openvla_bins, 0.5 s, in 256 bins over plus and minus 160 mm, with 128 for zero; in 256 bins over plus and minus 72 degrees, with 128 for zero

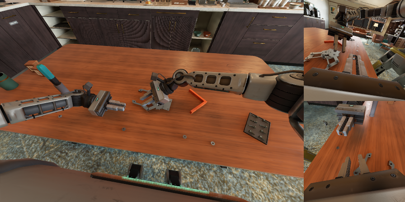R -42 1 501, -78 44 44, -24 -86 45, 24. L -134 26 455, 98 18 -3, -16 79 -59, 11. Base. Head 8 52. Camera 1259, 0 -61 -79

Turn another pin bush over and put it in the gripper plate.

112 143 105 114 105 170 56 139 128 133 125 132 122 0 128 128 128 128 128
